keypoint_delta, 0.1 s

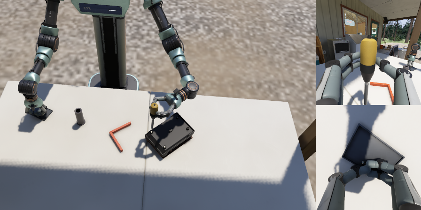R -565 1393 911, -4 100 -1, 98 4 20, 0, tips 0 -4 129, 12 3 130, -12 3 130. L 69 1135 792, -79 -6 -61, -61 -1 79, 30, tips 0 23 144, 12 -24 146, -12 -24 146. Base. Camera 2164, 6 81 59, 100 -7 0

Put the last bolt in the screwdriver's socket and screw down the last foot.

R500500500t500504497i500497498m500497499 L500499500509500488491500513t500477491i500519493m500519494 B500500500
